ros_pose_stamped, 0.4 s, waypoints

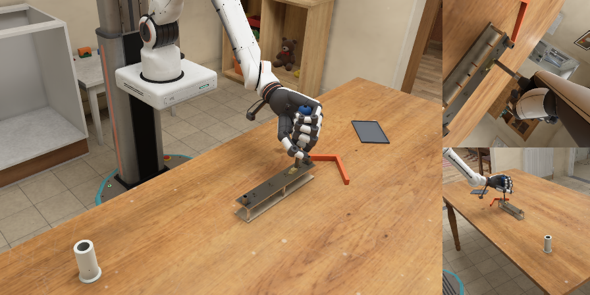R 801 -127 168, 60 -78 -18, 74 63 -22, 0, tips 49 92 145, 29 58 91, 8 55 94, -13 49 88, -29 46 85. Base. Camera 1249 -845 717, -59 59 -55, 70 72 1
pose: {position: {x: 0.8010, y: -0.1273, z: 0.1685}, orientation: {x: 0.256, y: 0.724, z: -0.346, w: 0.539}}
gripper: {position: 0.0000}
thumb: {thumb_x: 0.0492, thumb_y: 0.0916, thumb_z: 0.1452}
index: {index_x: 0.0291, index_y: 0.0583, index_z: 0.0906}
middle: {middle_x: 0.0076, middle_y: 0.0546, middle_z: 0.0936}
ring: {ring_x: -0.0135, ring_y: 0.0487, ring_z: 0.0884}
little: {little_x: -0.0292, little_y: 0.0464, little_z: 0.0854}
base: {forward: 0.0000, left: 0.0000, turn_left: 0.000}

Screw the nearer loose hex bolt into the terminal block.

pose: {position: {x: 0.8022, y: -0.1267, z: 0.1653}, orientation: {x: 0.253, y: 0.725, z: -0.347, w: 0.539}}
thumb: {thumb_x: 0.0487, thumb_y: 0.0926, thumb_z: 0.1445}
index: {index_x: 0.0298, index_y: 0.0664, index_z: 0.0847}
middle: {middle_x: 0.0076, middle_y: 0.0643, middle_z: 0.0826}
ring: {ring_x: -0.0145, ring_y: 0.0567, ring_z: 0.0755}
little: {little_x: -0.0303, little_y: 0.0543, little_z: 0.0674}
